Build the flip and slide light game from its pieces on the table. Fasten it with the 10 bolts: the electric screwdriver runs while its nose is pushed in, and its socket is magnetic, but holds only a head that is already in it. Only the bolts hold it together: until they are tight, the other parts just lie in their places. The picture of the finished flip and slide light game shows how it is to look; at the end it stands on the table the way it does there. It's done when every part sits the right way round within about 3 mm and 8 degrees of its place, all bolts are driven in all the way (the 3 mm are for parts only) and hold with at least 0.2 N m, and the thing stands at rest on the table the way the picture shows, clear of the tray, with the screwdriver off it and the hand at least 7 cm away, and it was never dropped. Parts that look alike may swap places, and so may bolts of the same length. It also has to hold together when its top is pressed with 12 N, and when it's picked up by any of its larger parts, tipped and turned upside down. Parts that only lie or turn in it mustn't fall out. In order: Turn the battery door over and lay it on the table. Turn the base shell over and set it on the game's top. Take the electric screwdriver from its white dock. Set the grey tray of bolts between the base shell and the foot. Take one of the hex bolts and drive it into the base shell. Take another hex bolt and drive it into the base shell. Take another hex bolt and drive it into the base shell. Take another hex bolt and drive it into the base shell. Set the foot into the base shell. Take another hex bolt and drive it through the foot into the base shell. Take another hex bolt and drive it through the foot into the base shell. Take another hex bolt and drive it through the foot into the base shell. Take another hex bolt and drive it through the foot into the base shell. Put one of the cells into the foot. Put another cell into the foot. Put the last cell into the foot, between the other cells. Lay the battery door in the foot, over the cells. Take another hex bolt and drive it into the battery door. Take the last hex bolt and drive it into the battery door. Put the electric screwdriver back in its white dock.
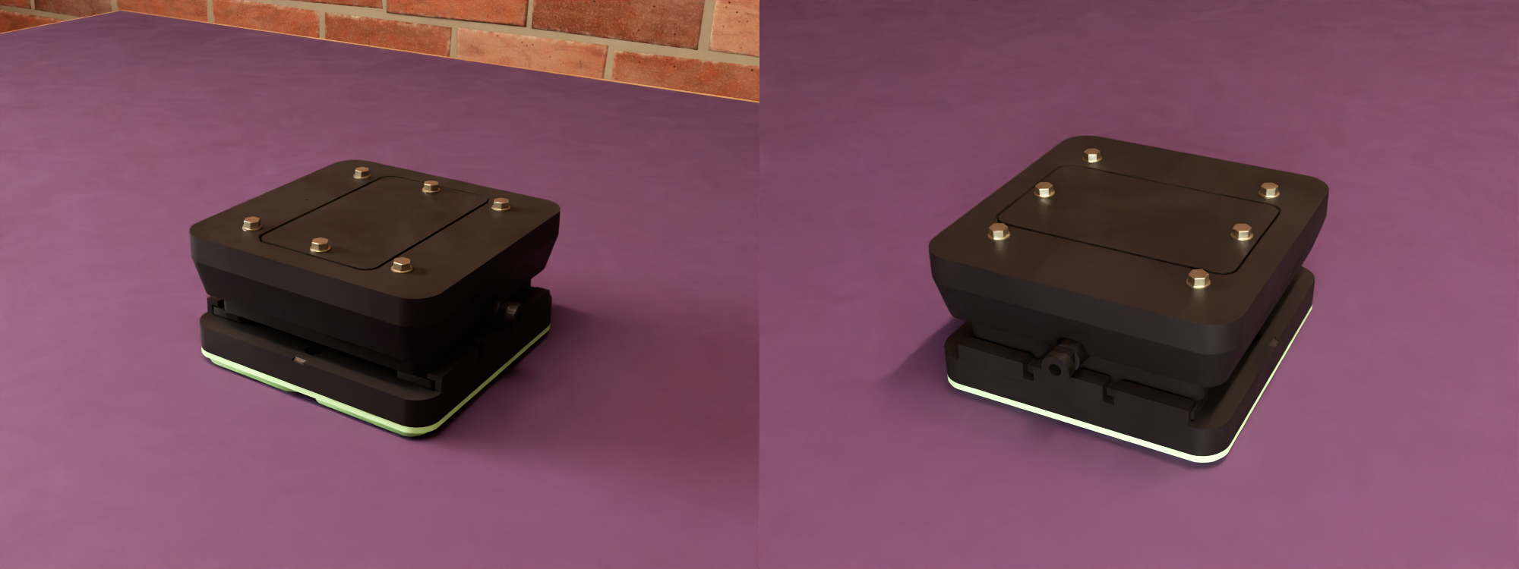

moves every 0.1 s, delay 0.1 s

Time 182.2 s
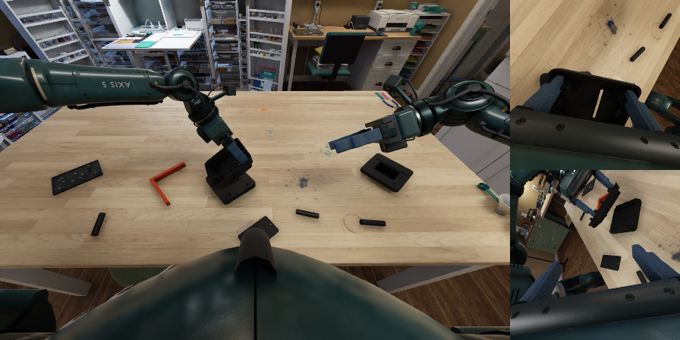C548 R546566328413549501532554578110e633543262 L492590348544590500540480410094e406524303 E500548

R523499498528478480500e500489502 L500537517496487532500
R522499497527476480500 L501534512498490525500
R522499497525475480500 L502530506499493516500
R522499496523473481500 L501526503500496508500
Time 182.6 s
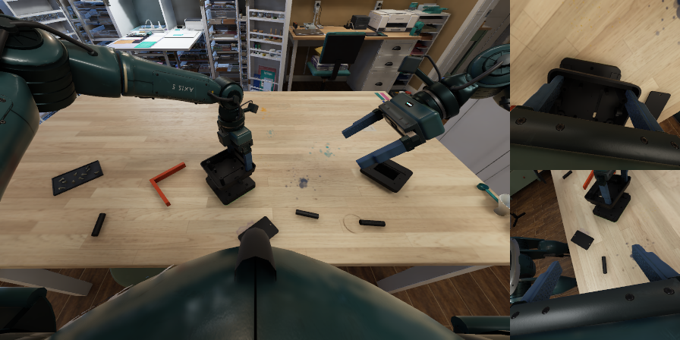C548 R555565327430572501512511599110e633540262 L491605355504600500560498420094e432520312 E500548

R523497496521471480500 L501520501
R523497497519470480500 L501512500
R524496496517469480500 L501506499499500500500
R524496496514468481500
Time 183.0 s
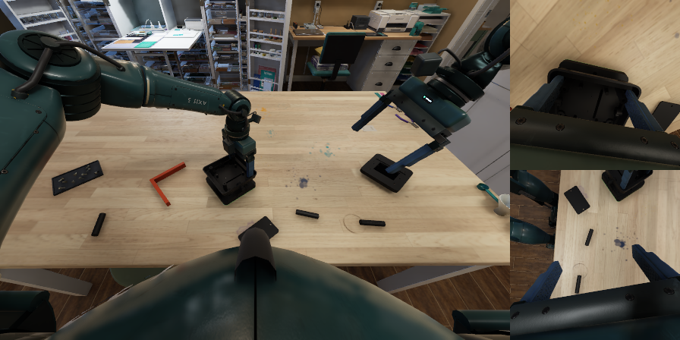C548 R564564325454589500469484594110e632538265 L492612356500600500561500421094e438524313 E500548

R525496496512466480500
R524496497510466480500e496492508
R523496498507467481500
R521496498505470483500
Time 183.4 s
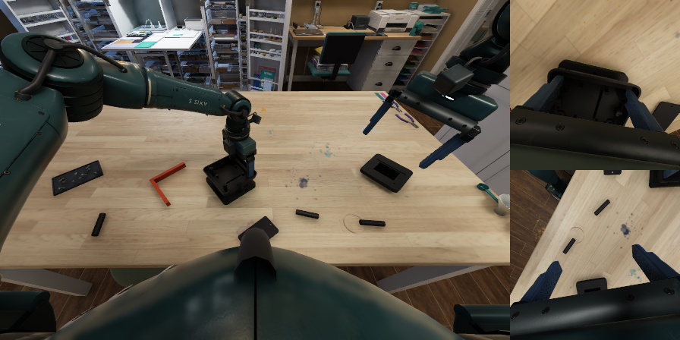C548 R574563323480598500425485565110e631535268 L492613356499600499561500421094e438525314 E500548

R518497498503475486500
R513498498501483490500
R507499498500491494500
R503500499500496498500
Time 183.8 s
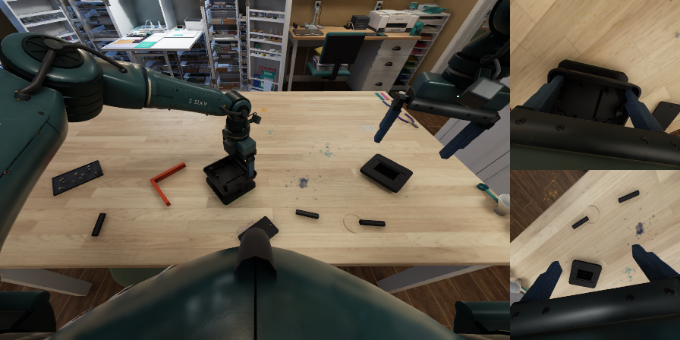C548 R581562321498600500407498538110e630534270 L492613356499600499561500421094e438525314 E500548

hold
hold
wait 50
L500501499
L499502499
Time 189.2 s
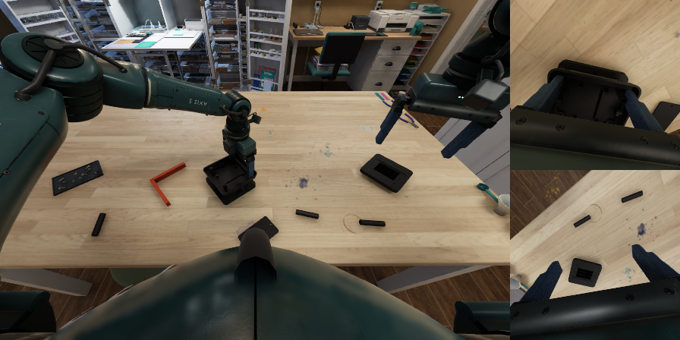C548 R581562321499600500407499536110e630534270 L492613356499600499561500421094e438525314 E500548

L498503499
L498503500
L498505500
L498505500
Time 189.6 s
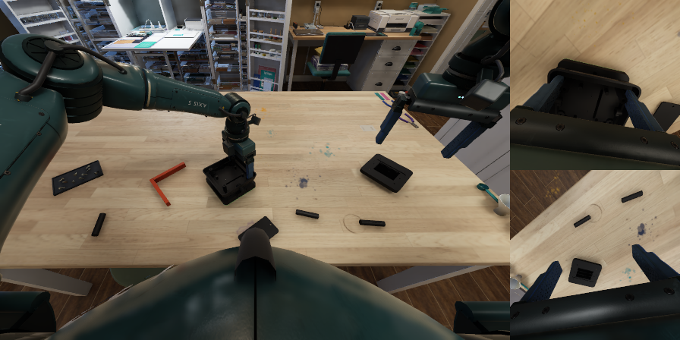C548 R581562321499600500407499536110e630534270 L492614355499600499561500421094e438526314 E500548

L499505500
L500504501
L500504501
L500505501
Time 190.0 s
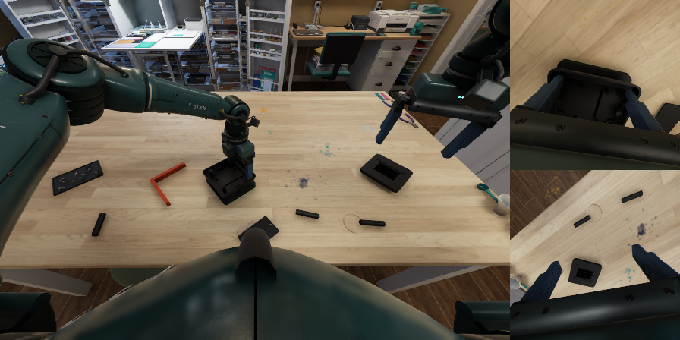C548 R581562321499600500407499536110e630534270 L491615356499600499562500421094e438527314 E500548

L500499500
hold
hold
hold
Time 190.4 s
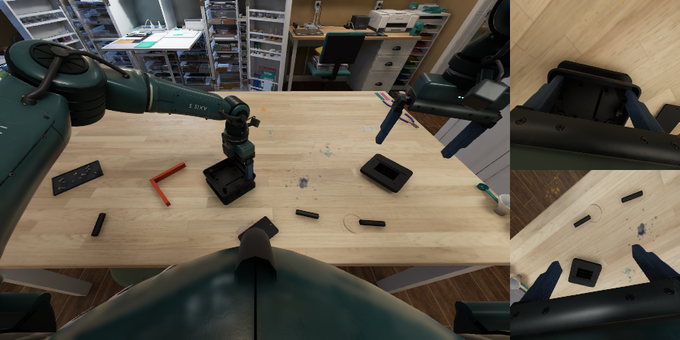C548 R581562321499600500407499536110e630534270 L491616356499600499561500421094e438527314 E500548

hold
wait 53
L500499499
L501499498
L501499498
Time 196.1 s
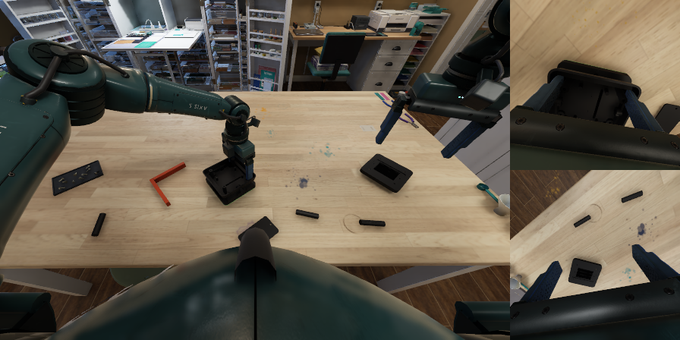C548 R581562321499600500407499536110e630534269 L491615356499600499561500421094e438527314 E500548

L501500498
L501501498
L500503499
L500504500
L500505500
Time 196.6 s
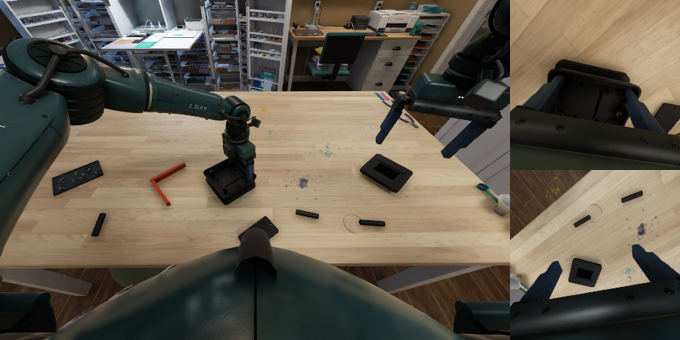C548 R581562321499600500407499536110e630534270 L492615355500600499561500421094e438526314 E500548

L500500500
hold
hold
hold
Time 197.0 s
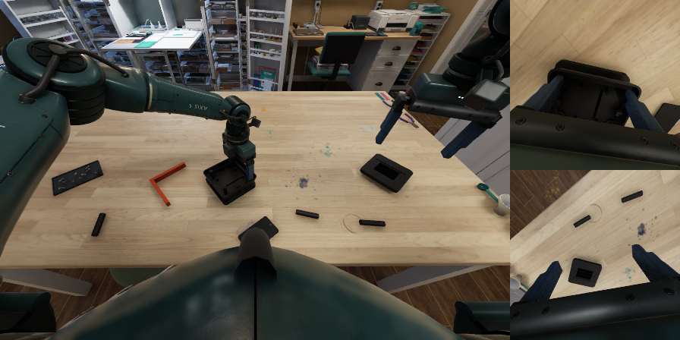C548 R581562321499600500407499536110e630534270 L492615355499600499561500421094e438526314 E500548

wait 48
L499500500
hold
L499501500
hold
L500503500
L499504500
L500500500
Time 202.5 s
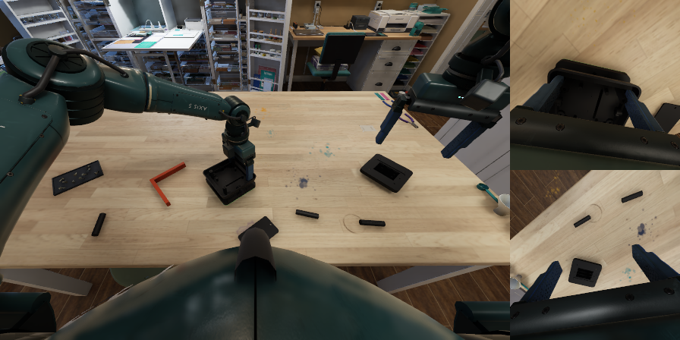C548 R581562321499600500407499536110e630534270 L491615355499600499561500421094e438527314 E500548

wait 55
L500501500
L500502499
L500504499
L500505499
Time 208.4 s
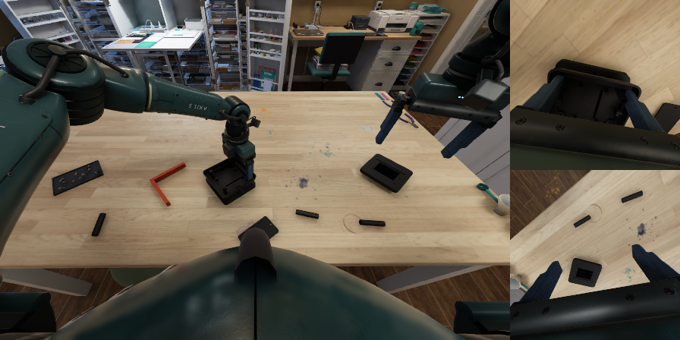C548 R581562321499600500407499536110e630534270 L491615355500600499561500421094e438527314 E500548

L500500500
L500500499
hold
hold
hold
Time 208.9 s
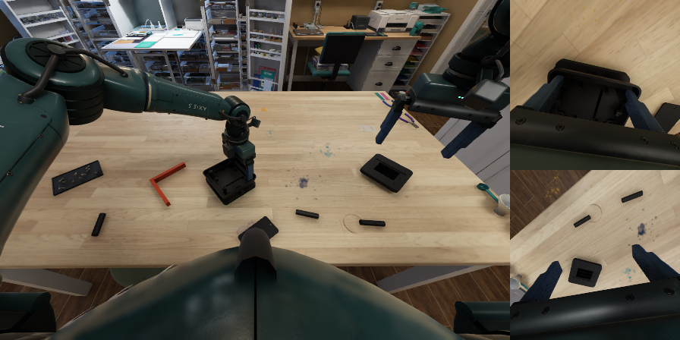C548 R581562321499600500407499536110e630534270 L491615355499600499561500421094e438526314 E500548

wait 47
L500499500
hold
hold
L500501501
L501502501
L501503500
L501504499
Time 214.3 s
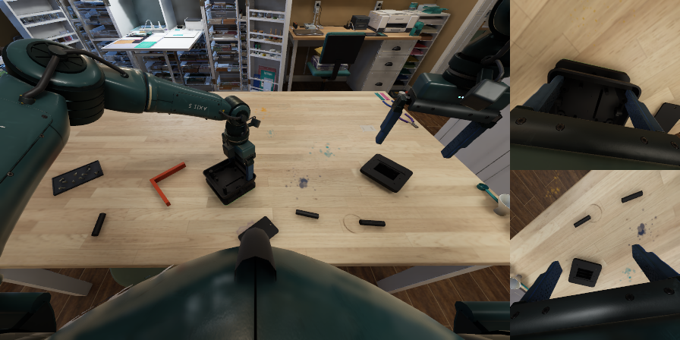C548 R581562321499600500407499536110e630534270 L492615355499600499561500421094e438527314 E500548

L500505499
L500500500
hold
hold
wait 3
